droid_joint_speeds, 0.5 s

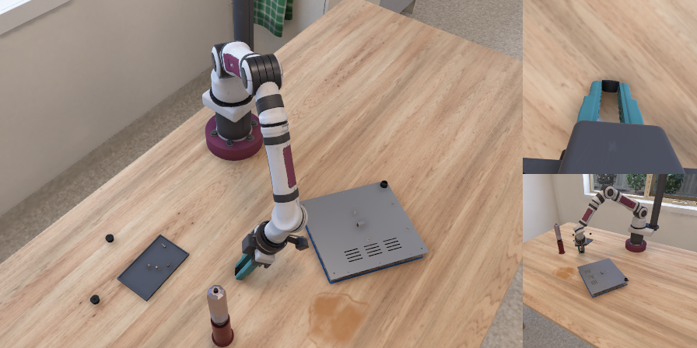R joints 34 54 88 -48 58 114, 297 -325 16, -32 -27 -91, -65 76 0, 18. Camera 638 -694 986, -39 50 -77, 78 62 1

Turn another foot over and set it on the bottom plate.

[0.12, -0.18, 0.02, 0.67, -0.06, -0.62, 1.00]
